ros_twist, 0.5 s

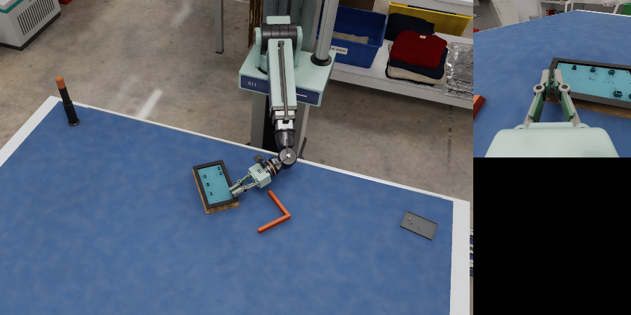R 628 22 62, 76 -62 -20, -63 -77 0, 6. Base. Camera 1594 343 1390, -63 -21 -75, -33 95 1

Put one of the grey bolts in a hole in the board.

twist: {linear: {x: -0.002, y: -0.002, z: -0.002}, angular: {x: 0.00, y: 0.00, z: -0.01}}
gripper: {position: 0.004}
cmd_vel: {linear: {x: 0.000, y: 0.000}, angular: {z: 0.000}}
